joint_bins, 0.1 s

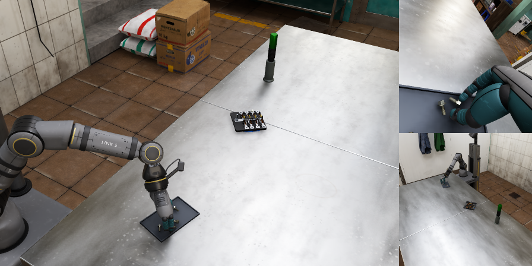R joints -37 30 0 80 -38 65 102, 523 229 16, 7 11 -99, 67 -74 -3, 8, tips 13 24 105, 13 53 105, 6 37 62. Torso joints 309. Base. Camera 997 -403 949, -41 68 -61, 85 52 1

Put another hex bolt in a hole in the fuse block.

128 128 128 128 128 128 128 30 128 130 128 128 126 128 128 128 128 128 128 128 128
